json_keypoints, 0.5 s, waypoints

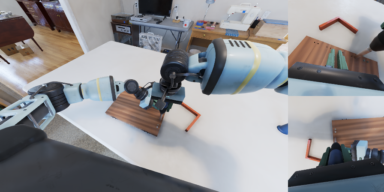R 451 -7 896, 0 0 -100, 0 100 0, 32. L 519 1 795, 0 -79 -61, -100 0 -1, 10. Base. Head 14 50. Camera 205 19 1254, 62 16 -77, 24 -97 0
{"right": {"points": [450.5, -6.8, 1016.0, 451.1, -32.7, 896.0, 450.9, 19.1, 896.0]}, "left": {"points": [519.0, 96.1, 868.8, 504.4, 1.4, 795.0, 534.4, 1.4, 795.2]}, "base": [0.0, 0.0, 0.000], "head": [0.247, 0.874]}

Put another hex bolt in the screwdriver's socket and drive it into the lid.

{"right": {"points": [450.2, -8.1, 1045.7, 450.5, -17.8, 925.7, 450.4, 2.2, 925.7]}, "left": {"points": [519.1, 102.9, 871.7, 504.4, 8.4, 797.6, 534.4, 8.4, 797.8]}, "base": [0.0, 0.2, 0.000], "head": [0.249, 0.874]}
